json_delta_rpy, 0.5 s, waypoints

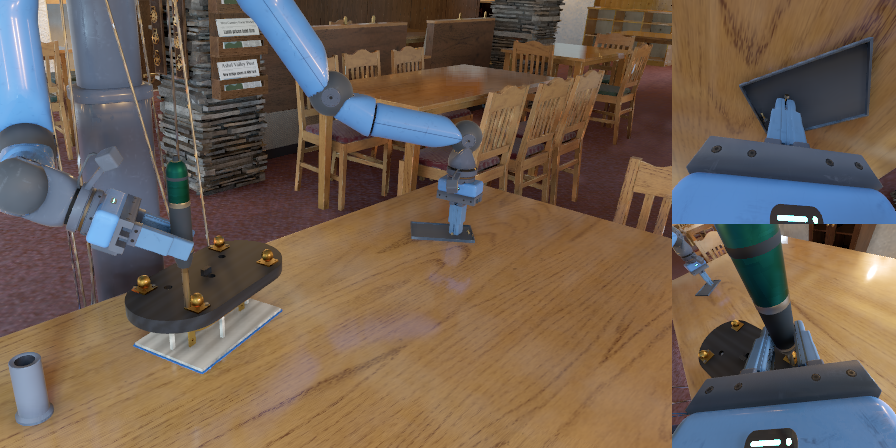R 527 -107 209, 39 83 -41, 90 -43 -1, 30. L 378 633 15, 2 0 -100, -94 -33 -2, 2. Base. Camera 1291 -403 573, -74 55 -38, 58 81 3

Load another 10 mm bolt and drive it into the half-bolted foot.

{"right": {"position": {"x": -1.0, "y": 2.2, "z": -9.2}, "rotation": {"roll": -0.8, "pitch": -0.2, "yaw": 0.1}, "grip": 0.00}, "left": {"position": {"x": -0.6, "y": 0.0, "z": -3.2}, "rotation": {"roll": -0.3, "pitch": 0.2, "yaw": -0.1}, "grip": 0.00}}
